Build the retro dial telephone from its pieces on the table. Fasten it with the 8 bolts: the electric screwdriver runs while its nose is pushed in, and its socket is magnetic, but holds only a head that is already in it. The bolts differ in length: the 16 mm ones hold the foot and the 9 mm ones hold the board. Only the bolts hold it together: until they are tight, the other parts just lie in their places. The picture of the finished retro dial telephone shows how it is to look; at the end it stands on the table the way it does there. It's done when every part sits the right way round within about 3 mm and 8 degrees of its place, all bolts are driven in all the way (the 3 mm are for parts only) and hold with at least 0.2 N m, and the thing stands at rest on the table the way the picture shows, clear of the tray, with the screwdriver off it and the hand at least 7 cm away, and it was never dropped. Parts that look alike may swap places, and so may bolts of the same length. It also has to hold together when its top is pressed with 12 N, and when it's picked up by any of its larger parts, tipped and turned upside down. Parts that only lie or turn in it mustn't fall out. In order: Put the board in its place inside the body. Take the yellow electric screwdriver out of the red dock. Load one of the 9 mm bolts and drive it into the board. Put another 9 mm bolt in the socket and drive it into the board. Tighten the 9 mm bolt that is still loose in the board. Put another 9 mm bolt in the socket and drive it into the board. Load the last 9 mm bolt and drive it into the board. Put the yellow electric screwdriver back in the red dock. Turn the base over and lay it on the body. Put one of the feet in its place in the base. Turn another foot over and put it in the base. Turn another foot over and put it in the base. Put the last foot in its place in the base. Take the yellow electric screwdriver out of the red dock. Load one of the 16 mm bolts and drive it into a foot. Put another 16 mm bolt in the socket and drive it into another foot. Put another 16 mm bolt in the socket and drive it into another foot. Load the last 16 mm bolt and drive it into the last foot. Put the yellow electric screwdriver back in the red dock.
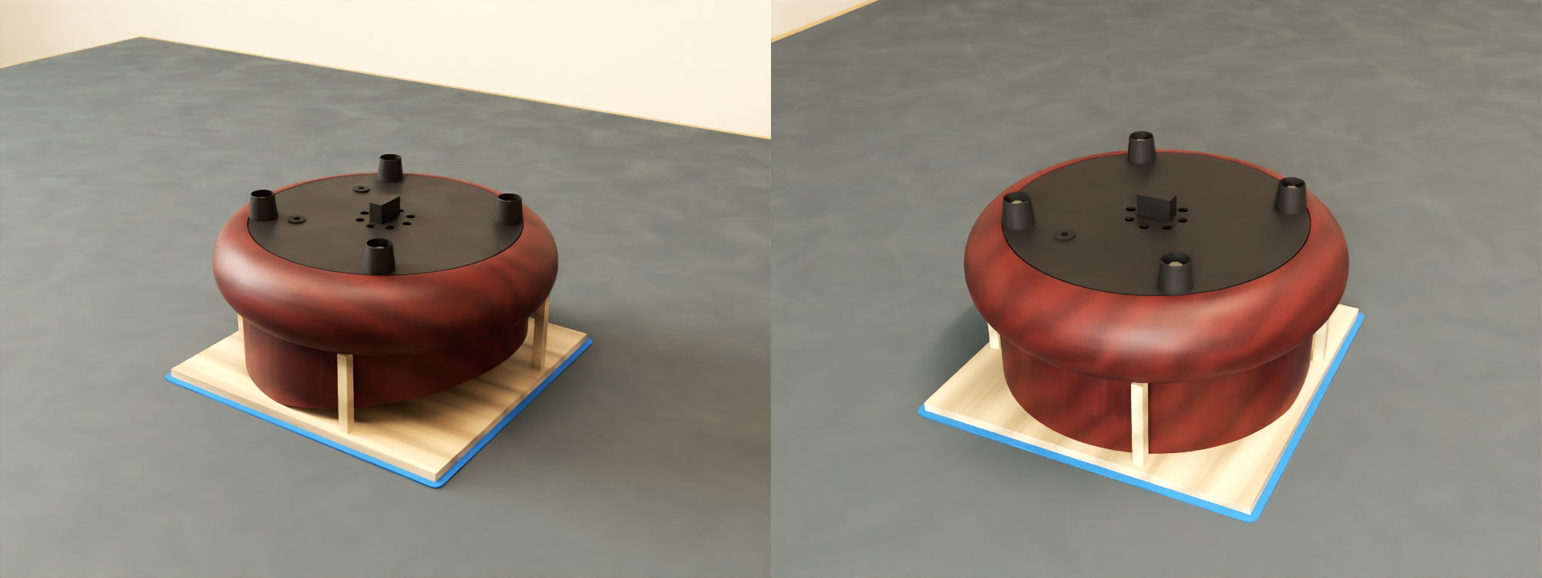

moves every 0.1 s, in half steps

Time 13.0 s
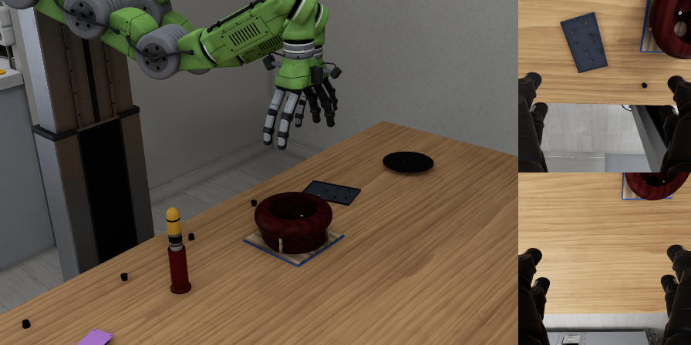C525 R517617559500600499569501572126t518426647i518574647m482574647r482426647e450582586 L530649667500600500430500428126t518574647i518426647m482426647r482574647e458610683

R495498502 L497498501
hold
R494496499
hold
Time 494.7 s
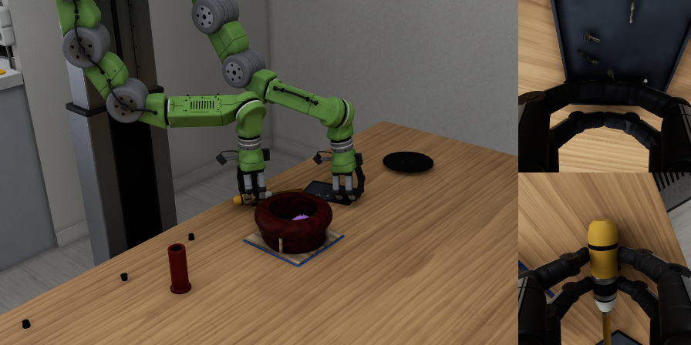C525 R488704657499600499473501596022t518480645i518518645m482519645r482481645e412632657 L557712662517598491547500588000t518505630i518494629m482494630r482506630e485630710

Ri499461477m499460475r499541476
Ri499461477m499460475r499541476 L497498501
Ri499461477m499460475r499541476 L499494502
Ri499461477m499460475r499541476 L500490500500494500500t500493495m500513492r500487492
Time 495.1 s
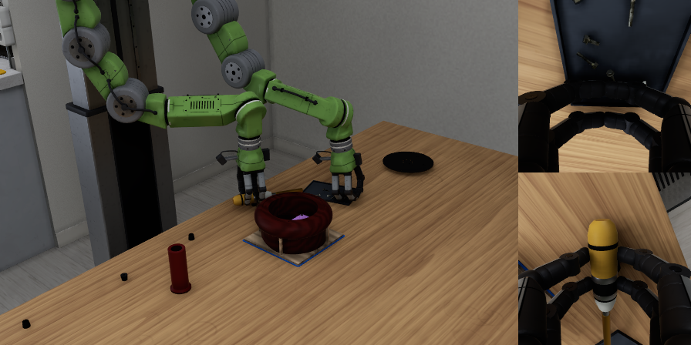C525 R488704657499600499473501596022t518480645i518518645m482519645r482481645e412632657 L557712663517598491547500588000t518505630i518494630m482494630r482506630e485630710

Ri499461477m499460475r499541476 L500486500499480502500t500497497i500506496m500507495r500493495
Ri499461477m499460475r499541476 L497484503498464504500t500503500i500499500m500499499r500501499
Ri499461477m499460475r499541476 L495484506499446506500t500507501i500494501m500494500r500506500
Ri499461477m499460475r499541476 L493484510499434506500t500505501i500495501m500495501r500505501
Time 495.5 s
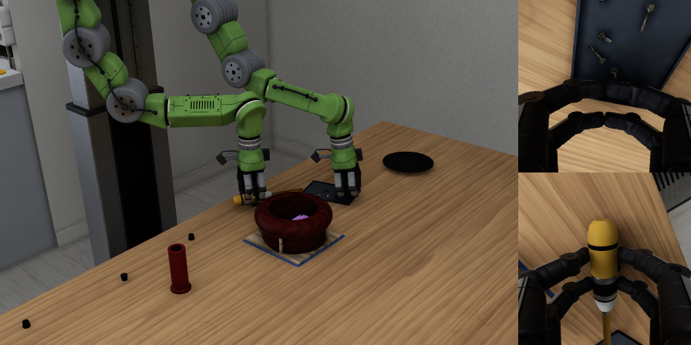C525 R488704657499600499473501596022t518480645i518518645m482519645r482481645e412632657 L557709664516599495522501598000t518508630i518493630m482493630r482507630e485629710

Ri499461477m499460475r499541476 L492484512500426504500t500505501i500494501m500494501r500506501
Ri499461477m499460475r499541476 L490486513500424504500
Ri499461477m499460475r499541476 L492486512501430503500
Ri499461477m499460475r499541476 L493490510504444502500
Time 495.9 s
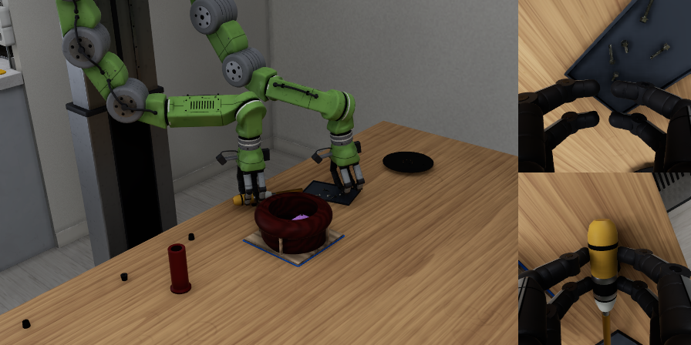C525 R488704657499600499473501596022t518480645i518518645m482519645r482481645e412632657 L555707666513599503467501595010t518513631i518487631m482487631r482513631e485629709

Ri499461477m499460475r499541476 L496492505502462501500
Ri499461477m499460475r499541476 L497496503500476500500
Ri499461477m499460475r499541476
Ri499461477m499460475r499541476
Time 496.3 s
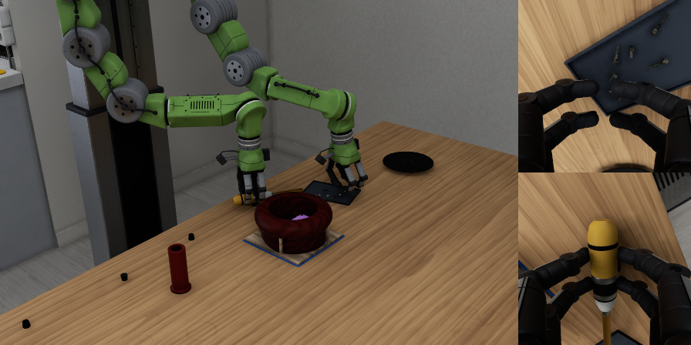C525 R488704657499600499473501596022t518480645i518518645m482519645r482481645e412632657 L555706667512599506449500586010t518513631i518487631m482487631r482513631e486628708

Ri499461477m499460475r499541476
Ri499461477m499460475r499541476
Rt501528486i499461477m499460475r499541476
Ri499461477m499460475r499541476
Ri499461477m499460475r499541475
Ri499461477m499460476r499541476
Ri499461477m499460476r499541476
Ri499461477m499460476r499541476
Ri499461477m499460475r499541475
Ri499461477m499460475r499541475
Ri499461477m499460475r499541475
Ri499461477m499460475r499541475
Ri499461477m499460475r499541475
Ri499461477m499460475r499541475
Ri499461477m499460475r499541475
Rt499528486i499461477m499460475r499541475
Ri499461477m499460475r499541475
Ri499461477m499460475r499541475
Ri499461477m499460475r499541475
Ri499461477m499460475r499541475
Ri499461477m499460475r499541475
Ri499461477m499460475r499541475
Ri499461477m499460475r499541475
Ri499461477m499460475r499541475
Ri499461477m499460475r499541475
Ri499461477m499460475r499541475
Ri499461477m499460475r499541475
Ri499461477m499460475r499541475
Ri499461477m499460475r499541475
Ri499461477m499460475r499541475
Ri499461477m499460475r499541475
Ri499461477m499460475r499541475
Ri499461477m499460475r499541475
Ri499461477m499460475r499541475
Ri499461477m499460475r499541475
Ri499461477m499460475r499541475
Ri499461477m499460475r499541475
Ri499461477m499460475r499541475
Ri499461477m499460475r499541475
Ri499461477m499460475r499541475
Ri499461477m499460475r499541475
Ri499461477m499460475r499541475
Ri499461477m499460475r499541475
Ri499461477m499460475r499541475
Ri499461477m499460475r499541475
Ri499461477m499460475r499541475
Ri499461477m499460475r499541475
Rt501528486i499461477m499460475r499541475
Ri499461477m499460475r499541475
Ri499461477m499460475r499541475
Ri499461477m499460475r499541475
Ri499461477m499460475r499541475
Ri499461477m499460475r499541475
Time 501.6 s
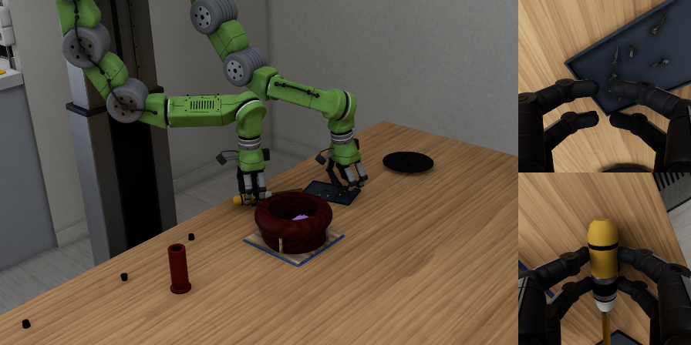C525 R488704657499600499473501596022t519480645i518518645m482519645r482481645e412632657 L555706667512599506449500586010t518513631i518487631m482487631r482513631e486628708

Ri499461477m499460475r499541475
Ri499461477m499460475r499541475
Ri499461477m499460475r499541475
Ri499461477m499460475r499541475
Ri499461477m499460475r499541475
Ri499461477m499460475r499541475
Ri499461477r499541475
Rt499528486i499461477r499541475
Ri499461477r499541475
Ri499461477r499541475
Rt500528486i499461477r499541475
Ri499461477r499541475
Ri499461477r499541475
Ri499461477r499541475
Ri499461477r499541475
Ri499461477r499541475
Ri499461477r499541475
Ri499461477r499541475
Ri499461477r499541475
Ri499461477r499541475
Ri499461477r499541475
Ri499461478m499460476r499541475
Ri499461478m499460476r499541475 L497498501500504500500
R501498503i499461477r499541475 L498498499501514503500
R503496503i499461477m499460475r499541475 L499498497501528503500
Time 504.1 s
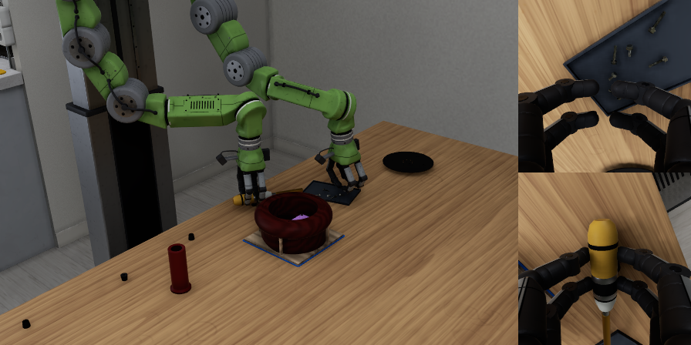C525 R489705657499600499473501596022t518480645i518518645m482519645r482481645e412632657 L555706667511599506453500588010t518513631i518487631m482487631r482513631e487628708

R502496501i499461477m499460475r499541475 L499498497500546504500
Ri499461477m499460475r499541475 L498498499500558504500
Ri499461477r499541475 L499498497498564504500
Ri499461477r499541475 L499498497498564504500
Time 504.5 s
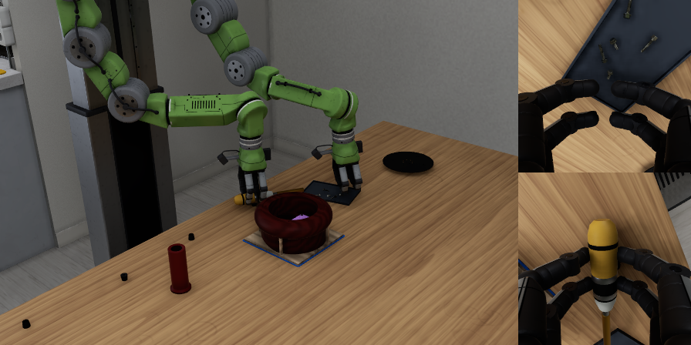C525 R489704657499600499473501596022t518480645i518518645m482519645r482481645e413631657 L555706667510600502493499600010t518513631i518487631m482487631r482513631e487628709

Ri499461477r499541475 L499498497498562504500
Ri499461478m499460476r499541475 L499498497499552502500
Ri499461478m499460476r499541475 L499498497500536500500
Ri499461477m499460475r499541475 L498498499500520500500
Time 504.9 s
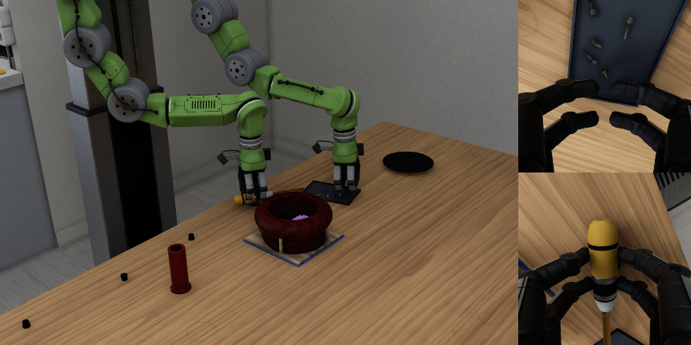C525 R489704657499600499473501596022t518480645i518518645m482519645r482481645e413632657 L555706666508600498531500595010t518513631i518487631m482487631r482513631e487628709

Ri499461477m499460475r499541475
Ri499461477m499460475r499541475
Ri499461478m499460476r499541475
Ri499461478m499460476r499541475
Ri499461477m499460476r499541475 L498498499
Ri499461477m499460475r499541475
Ri499461477m499460475r499541475
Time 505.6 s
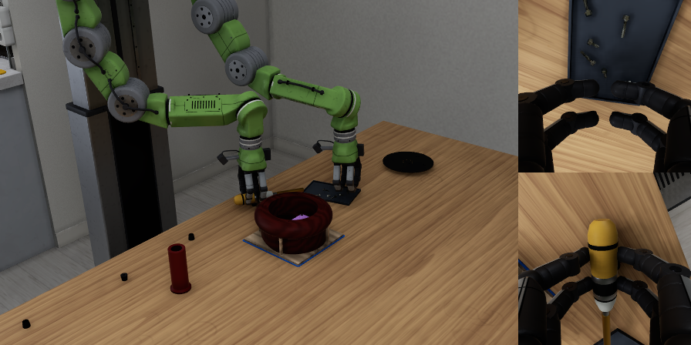C525 R489704657499600499473501596022t518480645i518518645m482519645r482481645e413632657 L555706666507600498534500594010t518513631i518487631m482487631r482513631e487628709

Ri499461478m499460476r499541475
Ri499461478m499460476r499541475
Ri499461478m499460476r499541475
Ri499461477m499460476r499541475
Ri499461477m499460476r499541475
Ri499461478m499460476r499541475
Ri499461478m499460476r499541475
Ri499461478m499460476r499541475
Ri499461477m499460476r499541475
Ri499461477m499460476r499541475
Ri499461478m499460476r499541475
Ri499461478m499460476r499541475
Ri499461478m499460476r499541475
Ri499461478m499460476r499541475
Ri499461478m499460476r499541475
Ri499461478m499460476r499541475
Ri499461478m499460476r499541475
Ri499461478m499460476r499541475
Ri499461478m499460476r499541475
Ri499461478m499460476r499541475
Ri499461478m499460476r499541475
Ri499461478m499460476r499541475
Ri499461478m499460476r499541475
Ri499461478m499460476r499541475
Ri499461478m499460476r499541475
Ri499461478m499460476r499541475
Ri499461478m499460476r499541475
Ri499461478m499460476r499541475
Ri499461478m499460476r499541475
Ri499461478m499460476r499541475
Ri499461478m499460476r499541475
Ri499461478m499460476r499541475
Ri499461478m499460476r499541475
Ri499461478m499460476r499541475
Ri499461478m499460476r499541475
Ri499461478m499460476r499541475
Ri499461478m499460476r499541475
Ri499461478m499460476r499541475
Ri499461478m499460476r499541475
Ri499461478m499460476r499541475
Ri499461478m499460476r499541475
Ri499461478m499460476r499541475
Ri499461478m499460476r499541475
Ri499461478m499460476r499541475
Ri499461478m499460476r499541475
Ri499461478m499460476r499541475
Ri499461478m499460476r499541475
Ri499461478m499460476r499541475 L498506499500502500500
Ri499461478m499460476r499541475 L498516499
Ri499461478m499460476r499541475 L497524501
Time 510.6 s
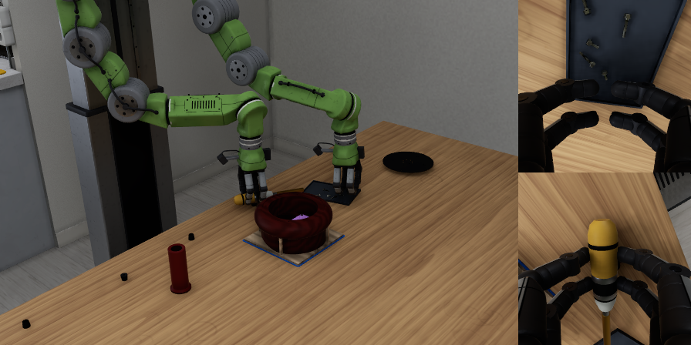C525 R489704657499600499473501596022t518480645i518518645m482519645r482481645e413632657 L556709666507600498535500594010t518513631i518487631m482487631r482513631e488628709

Ri499461478m499460476r499541475 L495526502498502499500
Ri499461478m499460476r499541475 L497516501
Ri499461478m499460476r499541475 L497506501
Ri499461478m499460476r499541475 L497502501
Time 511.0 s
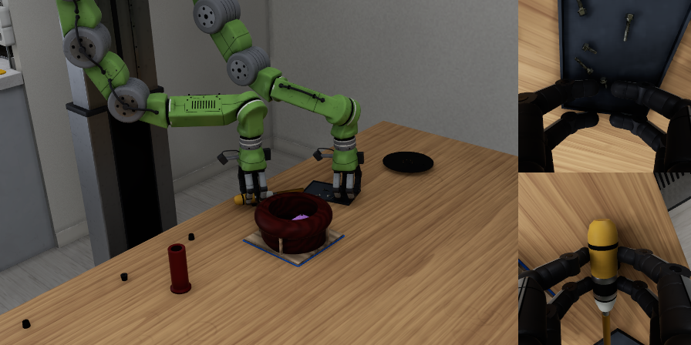C525 R489704657499600499473501596022t518480645i518518645m482519645r482481645e413632658 L555712666507600497536500593010t518513631i518487631m482487631r482513631e489628709

Ri499461478m499460476r499541475
Ri499461478m499460476r499541475
Ri499461478m499460476r499541475
Ri499461478m499460476r499541475
Ri499461478m499460476r499541475
Ri499461478m499460476r499541475
Ri499461478m499460476r499541475
Ri499461478m499460476r499541475
Ri499461478m499460476r499541475
Ri499461478m499460476r499541475 L496500500
Ri499461478m499460476r499541475 L496504500
Ri499461478m499460476r499541475
Ri499461478m499460476r499541475
Ri499461478m499460476r499541475 L497504501
Ri499461478m499460476r499541475 L497506501t500499500i500501500
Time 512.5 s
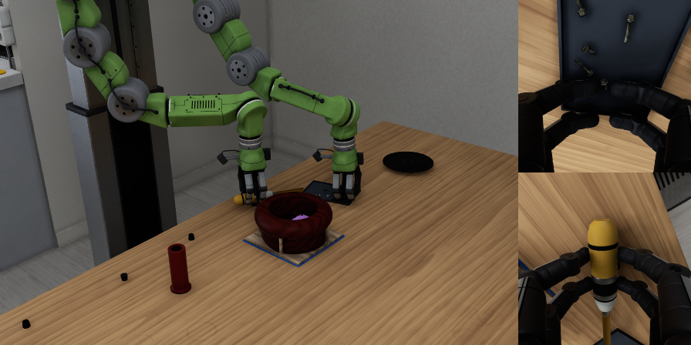C525 R489704657499600499473501596022t518480645i518518645m482519645r482481645e413631657 L555713666508600497536500593010t518513630i518487631m482487630r482513630e489628708

Ri499461478m499460476r499541475 Lm500501501r500499501
Ri499461478m499460476r499541475 Lt500498500i500502500m500502501r500497501
Ri499461478m499460476r499541475 L496504500t500498499i500503498m500502499r500498499
Ri499461478m499460476r499541475 Lt500496498i500505497m500505498r500496498
Ri499461478m499460476r499541475 Li500505497r500496498
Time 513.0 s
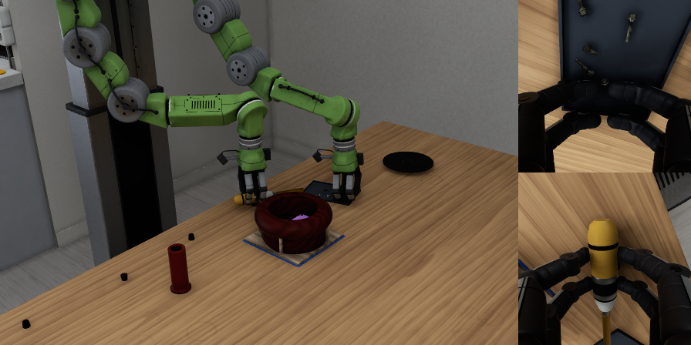C525 R489704657499600499473501596022t518480645i518518645m482519645r482481645e413631657 L555713665508600497536500593004t518510629i518490629m482490629r482510629e489628708

Ri499461478m499460476r499541475 L497504503r500497499
Ri499461478m499460476r499541475 Li500502500m500502500r500498500
Ri499461478m499460476r499541475 L497498503t500499500i500502500
Ri499461478m499460476r499541475 Lr500499500
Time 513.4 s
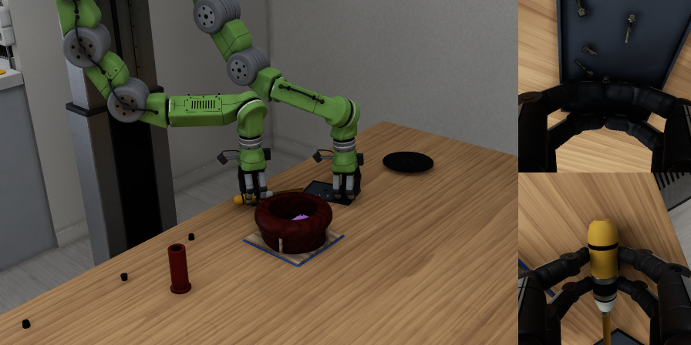C525 R489704657499600499473501596022t518480645i518518645m482519645r482481645e413632658 L555713666508600497536500593000t518508629i518493628m482493628r482507628e489628708

Ri499461478m499460476r499541475 L498508499t500498500i500502500m500502500r500498500
Ri499461478m499460476r499541475
Ri499461478m499460476r499541475 L495504502
Ri499461478m499460476r499541475
